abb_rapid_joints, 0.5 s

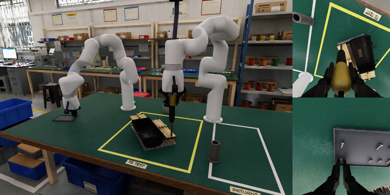R joints -33 15 -7 133 -18 40 -46, 358 -620 33, -24 -9 -97, 37 -93 0, 7. L joints 16 -5 9 119 1 66 -135, 464 140 250, 0 0 -100, 34 -94 0, 35. Camera 1280 342 530, -88 -37 -30, -38 92 -2
T_ROB_R: MoveAbsJ [-32.9,15.4,-6.6,133.3,-17.6,40.2,-46.5], vmax, fine, tool0;
T_ROB_R: g_MoveTo 7.5;
T_ROB_L: MoveAbsJ [16.3,-5.1,8.7,118.9,0.6,66.3,-135.2], vmax, fine, tool0;
T_ROB_L: g_MoveTo 34.6;

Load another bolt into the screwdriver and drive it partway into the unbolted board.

T_ROB_R: MoveAbsJ [-32.9,15.7,-6.6,133.5,-17.7,39.7,-46.4], vmax, fine, tool0;
T_ROB_R: g_MoveTo 8.3;
T_ROB_L: MoveAbsJ [16.3,-5.0,8.7,119.3,0.6,65.8,-135.1], vmax, fine, tool0;
T_ROB_L: g_MoveTo 0.0;
